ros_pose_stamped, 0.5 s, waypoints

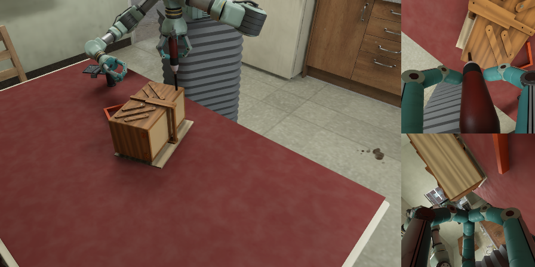R 459 159 127, -38 89 -27, -74 -46 -49, 0, tips 0 -7 132, 7 4 133, -6 5 133. L 282 437 312, 1 3 -100, 99 16 2, 33, tips 0 33 134, 19 -6 130, -19 -6 131. Base. Camera 627 1545 835, -29 -74 -61, -93 38 -1
right_pose: {position: {x: 0.4594, y: 0.1595, z: 0.1272}, orientation: {x: -0.756, y: 0.250, z: 0.400, w: 0.454}}
right_gripper: {position: 0.0000}
right_thumb: {thumb_x: 0.0000, thumb_y: -0.0072, thumb_z: 0.1321}
right_index: {index_x: 0.0070, index_y: 0.0043, index_z: 0.1330}
right_middle: {middle_x: -0.0063, middle_y: 0.0047, middle_z: 0.1326}
left_pose: {position: {x: 0.2820, y: 0.4373, z: 0.3119}, orientation: {x: -0.648, y: -0.762, z: -0.015, w: 0.004}}
left_gripper: {position: 0.0329}
left_thumb: {thumb_x: 0.0000, thumb_y: 0.0335, thumb_z: 0.1338}
left_index: {index_x: 0.0189, index_y: -0.0064, index_z: 0.1303}
left_middle: {middle_x: -0.0190, middle_y: -0.0064, middle_z: 0.1310}
base: {forward: 0.0000, left: 0.0000, turn_left: 0.000}

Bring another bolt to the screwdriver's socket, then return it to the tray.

right_pose: {position: {x: 0.4595, y: 0.1598, z: 0.1272}, orientation: {x: -0.756, y: 0.250, z: 0.400, w: 0.454}}
right_thumb: {thumb_x: 0.0000, thumb_y: -0.0028, thumb_z: 0.1285}
right_index: {index_x: 0.0038, index_y: 0.0025, index_z: 0.1311}
right_middle: {middle_x: -0.0003, middle_y: -0.0002, middle_z: 0.1276}
left_pose: {position: {x: 0.2939, y: 0.4368, z: 0.3139}, orientation: {x: -0.648, y: -0.761, z: -0.003, w: 0.000}}
left_gripper: {position: 0.0458}
left_thumb: {thumb_x: 0.0000, thumb_y: 0.0312, thumb_z: 0.1318}
left_index: {index_x: 0.0264, index_y: -0.0137, index_z: 0.1325}
left_middle: {middle_x: -0.0268, middle_y: -0.0144, middle_z: 0.1322}
